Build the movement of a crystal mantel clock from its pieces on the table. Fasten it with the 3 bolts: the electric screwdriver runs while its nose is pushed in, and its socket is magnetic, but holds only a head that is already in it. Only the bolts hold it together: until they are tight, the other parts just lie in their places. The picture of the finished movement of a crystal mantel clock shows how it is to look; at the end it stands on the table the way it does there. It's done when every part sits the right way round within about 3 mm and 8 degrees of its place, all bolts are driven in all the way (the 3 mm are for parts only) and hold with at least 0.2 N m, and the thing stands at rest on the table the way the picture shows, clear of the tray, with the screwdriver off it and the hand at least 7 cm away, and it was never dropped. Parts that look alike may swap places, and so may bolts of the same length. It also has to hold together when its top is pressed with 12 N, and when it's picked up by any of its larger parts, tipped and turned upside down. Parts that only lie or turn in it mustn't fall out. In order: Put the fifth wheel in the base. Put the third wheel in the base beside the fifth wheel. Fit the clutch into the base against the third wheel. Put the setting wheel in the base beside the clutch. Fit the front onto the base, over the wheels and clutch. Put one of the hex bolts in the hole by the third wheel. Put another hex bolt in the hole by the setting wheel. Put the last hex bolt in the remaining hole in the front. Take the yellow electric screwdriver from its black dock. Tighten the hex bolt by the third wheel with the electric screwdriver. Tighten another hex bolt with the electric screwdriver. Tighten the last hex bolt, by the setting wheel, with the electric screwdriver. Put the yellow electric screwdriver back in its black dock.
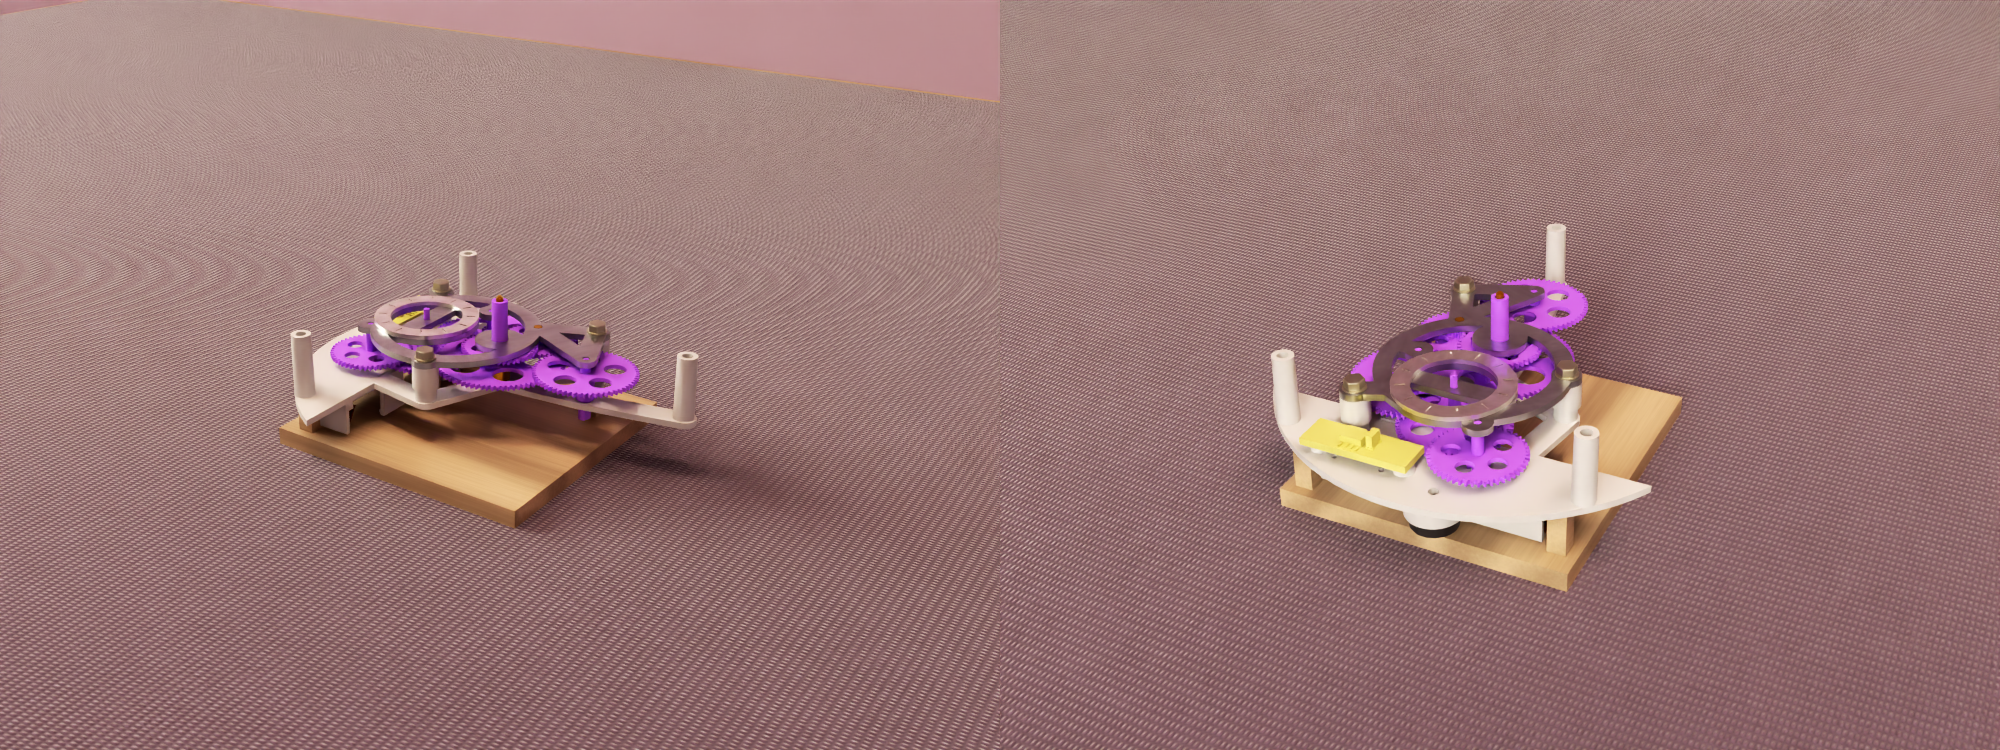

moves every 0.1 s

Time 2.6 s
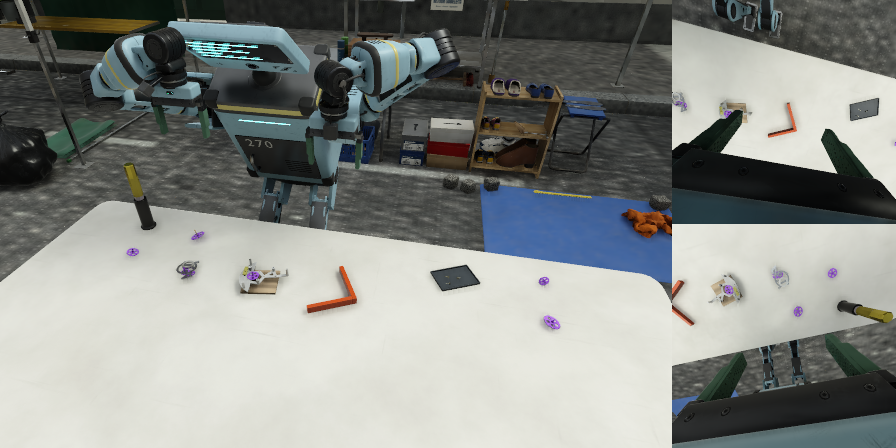C536 R403615506501600499403502524110e341596535 L499630490500600500597500478110e565573531

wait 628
R500499500 L500499500
R500494500 L500494500e498491504
R500486501e501486503 L500486501e496480507
R500478502499500500500e501478504 L500478501499500500500e496471508
R500474501e501473505 L500474501e496467508
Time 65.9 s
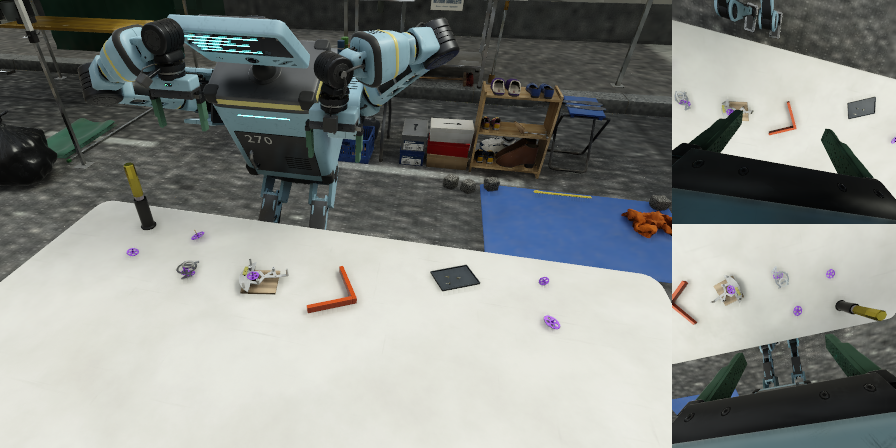C536 R403609506501600498403502524110e341590536 L499624490500600500597500478110e563565533

R500472500e502471505 L500472500e496464507
R500473500e502472504 L500473500e497465505
R500478500e502476503 L500478500e498468503
R500486499 L500486499e499475500
R500496498501500500500 L500495498501500500500
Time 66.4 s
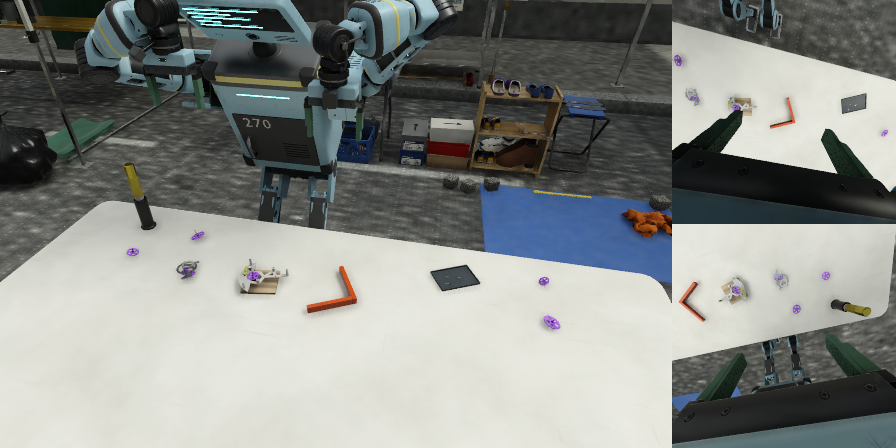C536 R403596506501600498403502524110e342577539 L499611490500600500597500478110e561549536

L500501499
R500502499
hold
hold
L500499500
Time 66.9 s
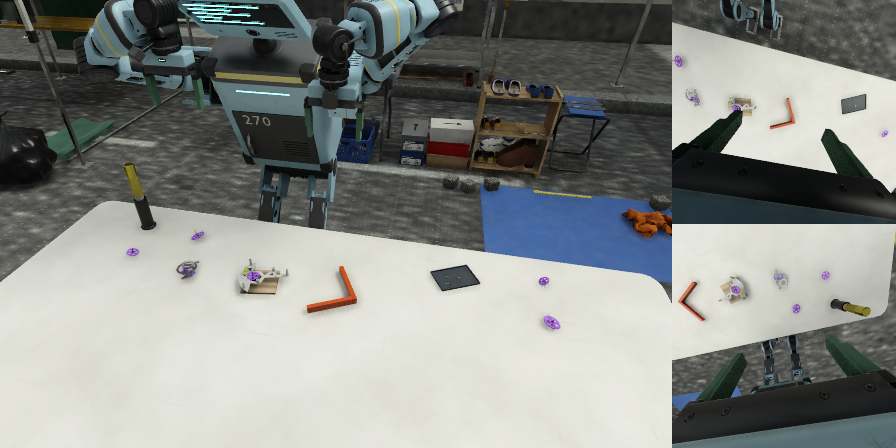C536 R403596506501600499403501524110e342576539 L499612490500600500597500478110e561549536

hold
hold
hold
hold
L501500499
L504499499500499500500e503498502
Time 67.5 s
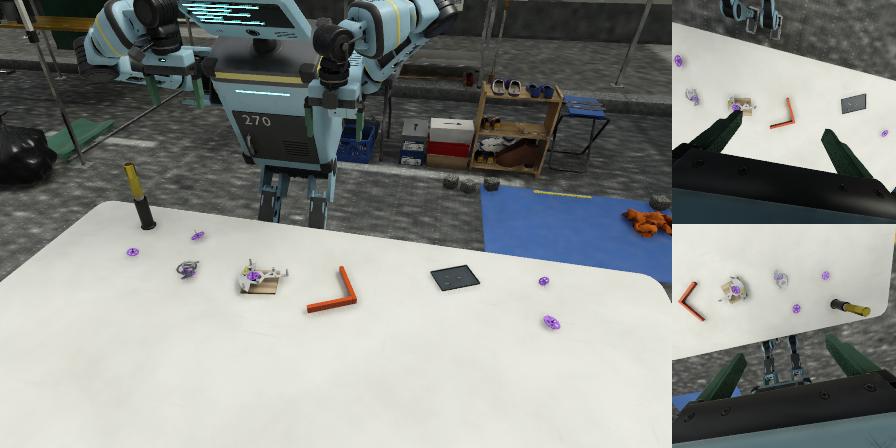C536 R403596506501600499403501524110e342576539 L499612490500600500597500477110e561549536

Re500503498 L509499498499497500500
L512499497498496501500
L516500497499496501500e510504509
L520499497499495501500
L523499497498494501500e514506513
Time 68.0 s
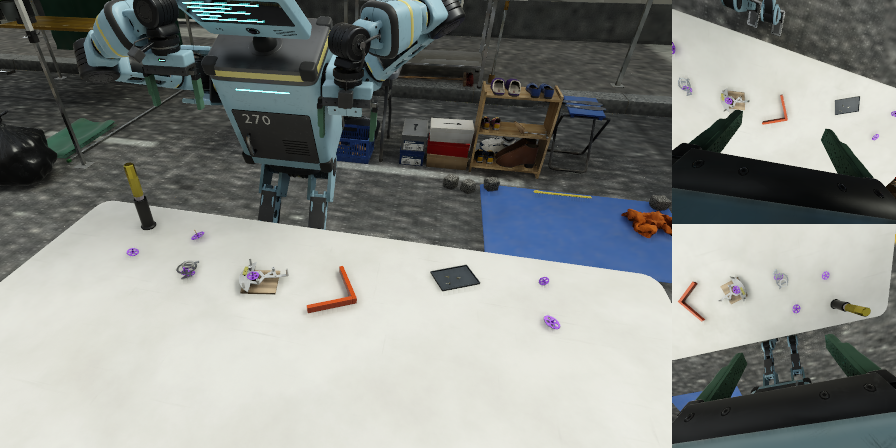C536 R403596506501600499403501524110e343577538 L508611488498600498599502486110e566550540

L525500497498494502500
L527502497498493503500e517510516
L529505498499492503500
L529506500499493503500e519515517
L529508500499493503500
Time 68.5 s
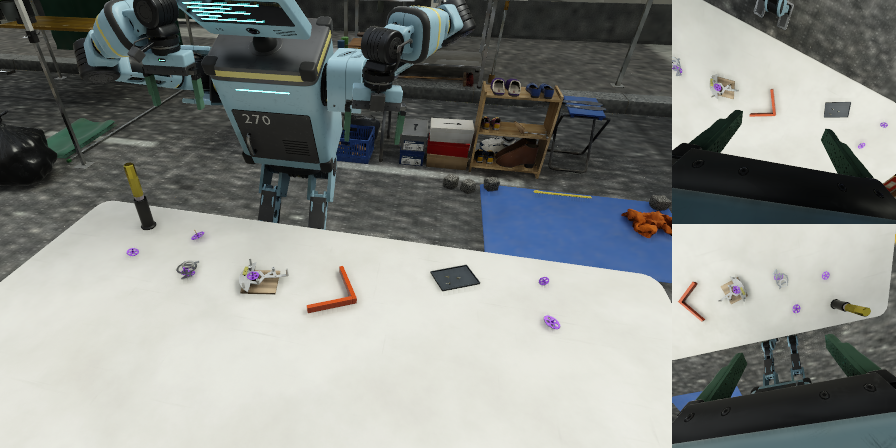C536 R403596506501600499403501524110e342577538 L522613487493600495600507498110e576557548

L528511501499493504500e520521516
L527515502500493505500
L524518503501494505500
L519521503501496505500
L514524502501497505500
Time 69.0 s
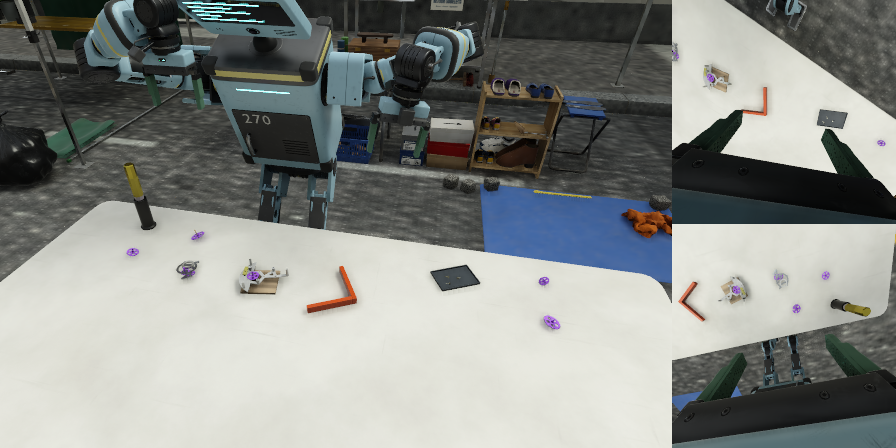C536 R403596506501600499403501524110e342577538 L536623488483598494598518510110e587572555

L509526502502498506500e513531504
L504527502502499506500e512534500
L498528501502501506500e509536495
L492529500503503505500e506535491
L486529499503505504500e503535486
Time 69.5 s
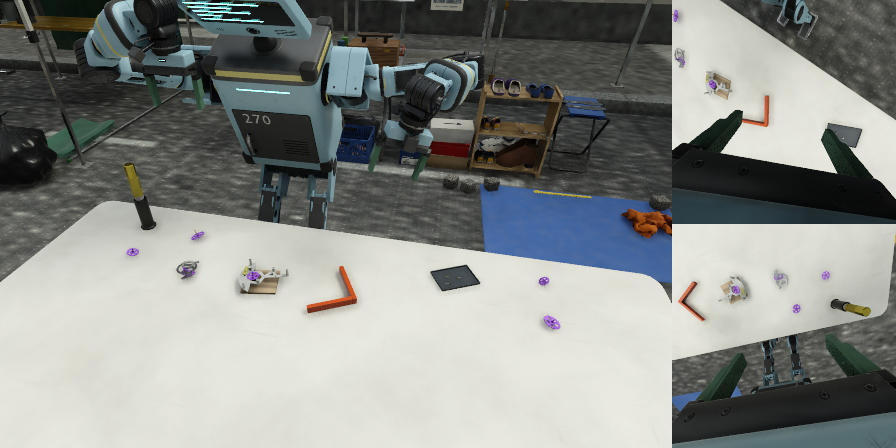C536 R403596506501600499403501524110e342577538 L535639489472596499595528509110e593591554

L481526499502506504500e500533484
Re500499500 L477524499501507503500
L474523498501509502500
L472519497501510501500e492526474
L470521499501511500500e490523472
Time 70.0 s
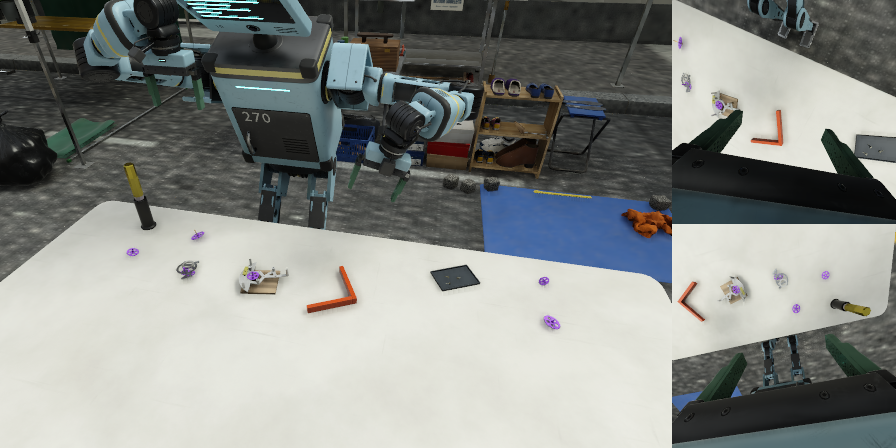C536 R403596506501600499403501524110e342577538 L522651488468595506594532495110e591607543

L470514497499511499500e488513473
L467513499499513498500e486511469
L470508499497512497500
L474510500498511495500e485503473
L477506499497511495500e484496474
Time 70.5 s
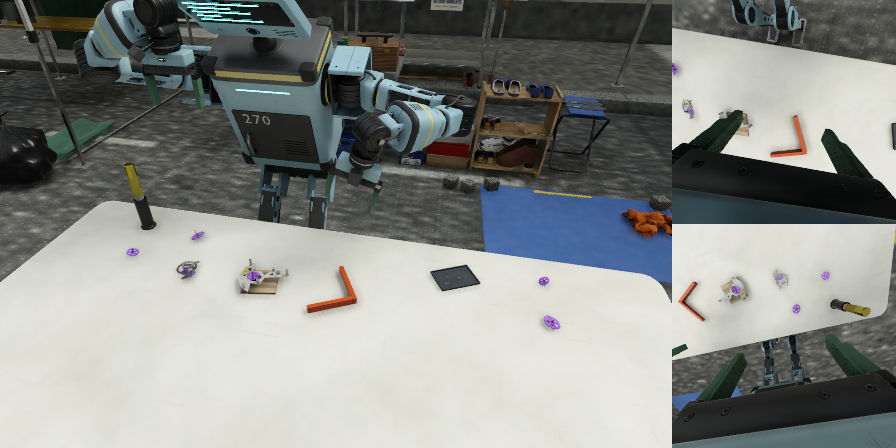C536 R403596506501600499403501524110e343577538 L506657487476597510593526473110e583612527

L479505499497511495500e484495477
L481505499497510494500e484495478
L484503499496509494500e485492480
L487504500496509494500e486492483
L490501498496508494500e487490485
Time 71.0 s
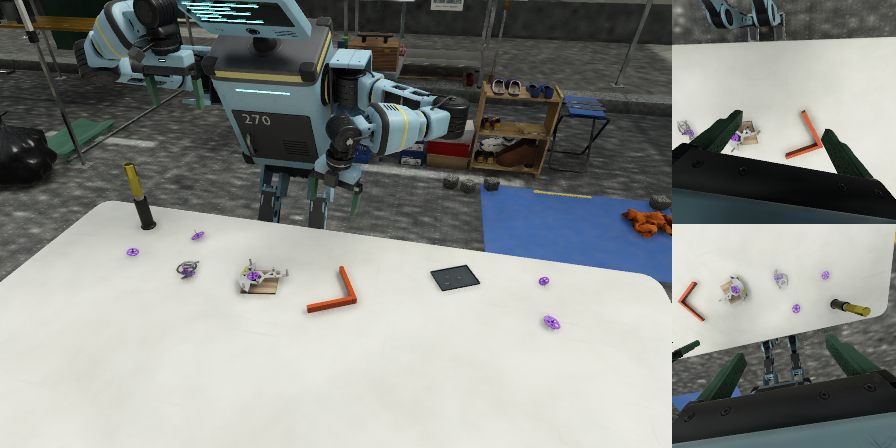C536 R403596506501600499403501524110e343578538 L497660487489599506588513454110e575609516

L492501498497507494500
L494502499497506495500e489492489
L495499498497505496500
L496500498498504496500e492491493
L497500499498503497500
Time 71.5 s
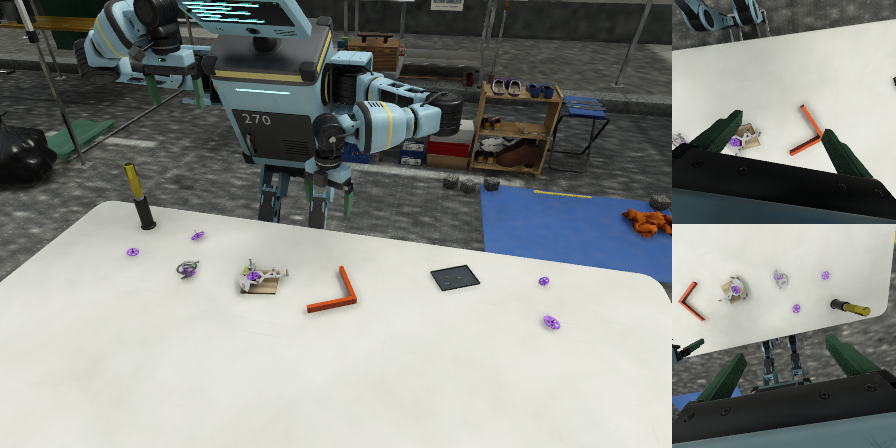C536 R403596506501600499403501524110e343577538 L495660486498600502584502446110e569604510

L498500499498502498500
hold
hold
hold
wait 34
B500503500
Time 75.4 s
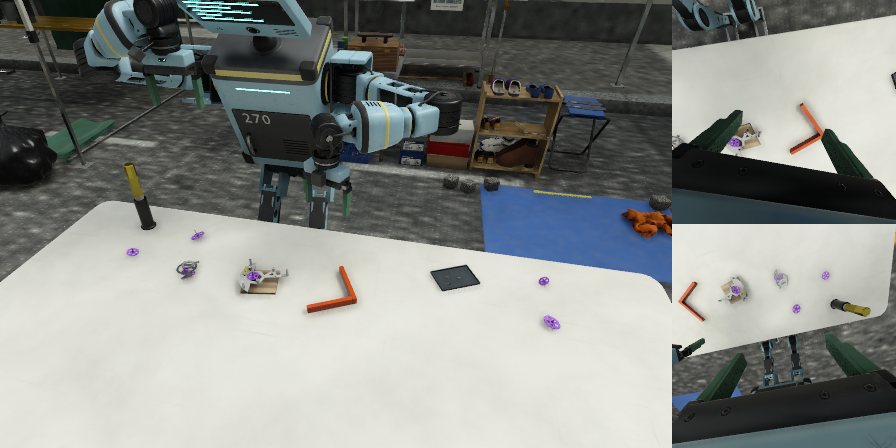C536 R403596506501600499403501524110e343577538 L494660486499600501583501445110e568603509

B500508500
L501500499 B500512500
L502500499500500500500 B500516500
B500519500
B500522500
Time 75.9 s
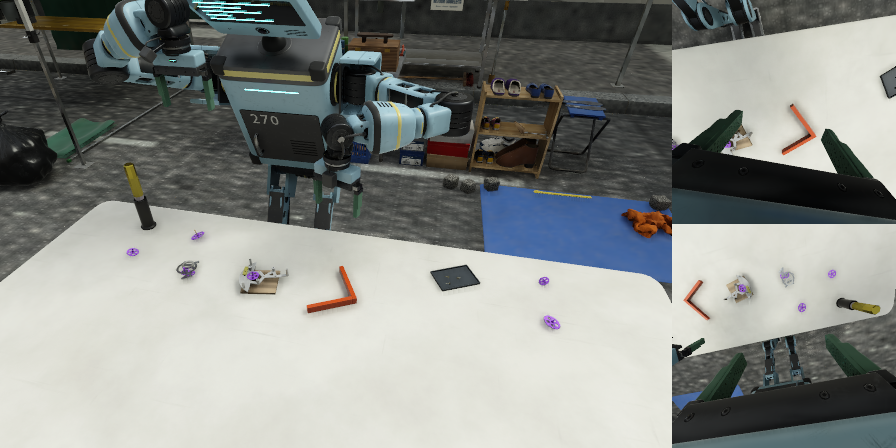C536 R411596504501600499403501524110e349577537 L502660484500600500583500445110e575603507

B500525500
B500529500
B500531500
B500533500
B500535500
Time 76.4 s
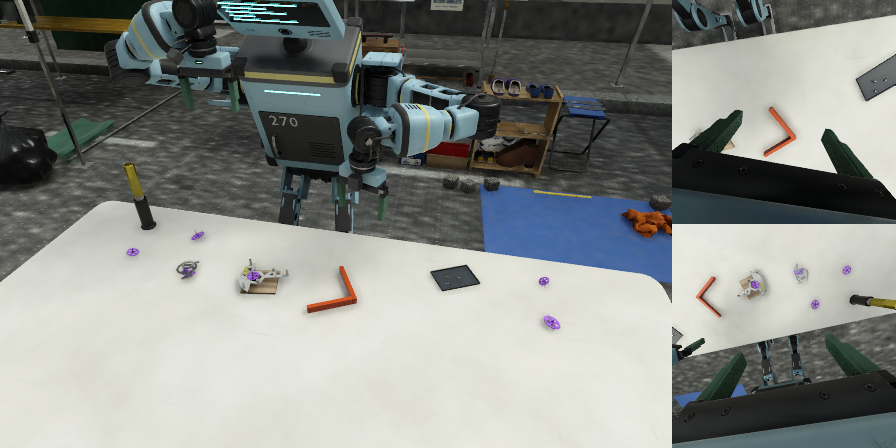C536 R427596500501600499403501524110e365577533 L519660480500600500583500445110e590603504

B500536501
B500537501
B500537500
B500537500
B500537500
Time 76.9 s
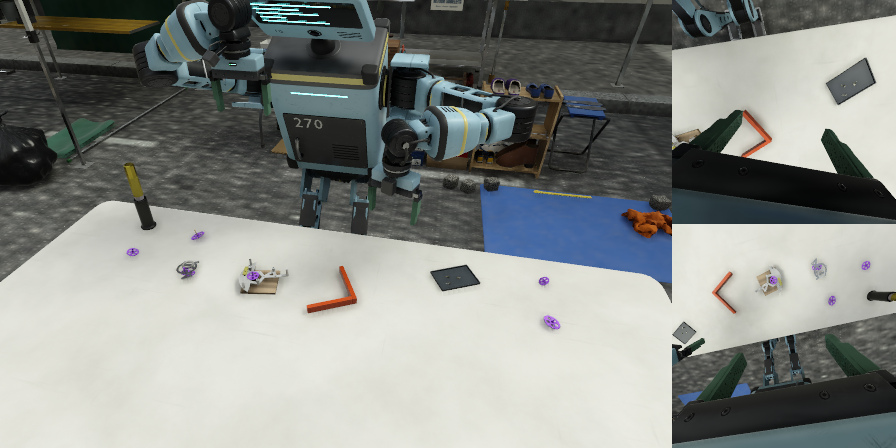C536 R447596495501600499403501523110e385577528 L539660475500600500583501445110e610603499

B500537500
B500535500
B500533500
B500531500
B500528500
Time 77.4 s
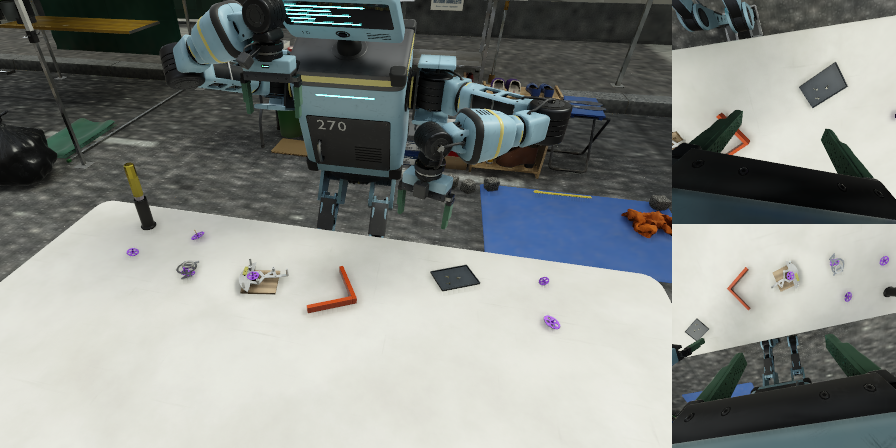C536 R465596491501600499403501523110e404577524 L557660471500600500583501445110e629603495

B500525500
B500523500
B500520500
B500515500
B500511500
